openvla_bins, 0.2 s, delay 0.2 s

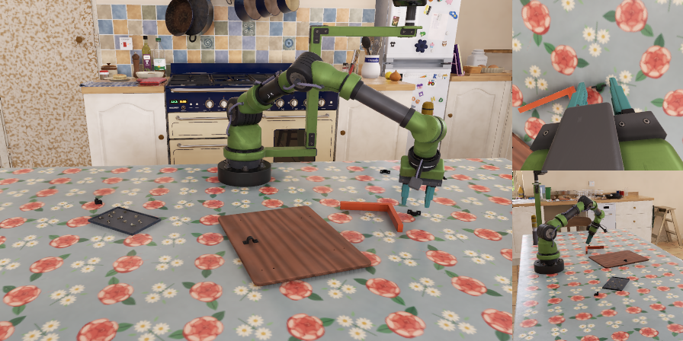R 405 74 1057, 12 75 65, 95 10 -29, 44. Camera 433, 1 -95 -31

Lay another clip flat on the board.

127 134 128 128 128 128 118
